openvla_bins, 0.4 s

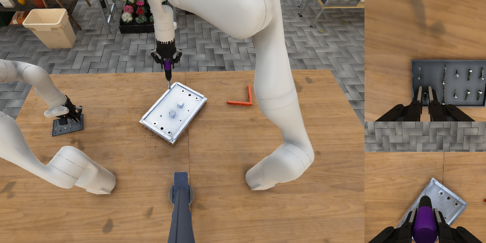R -67 -258 814, -1 49 87, 100 -2 2, 31. L -542 -18 904, 0 49 87, -96 23 -13, 9. Camera 808, 0 -49 -87

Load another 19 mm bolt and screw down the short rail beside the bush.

128 128 129 128 128 128 1 126 121 125 128 128 128 28
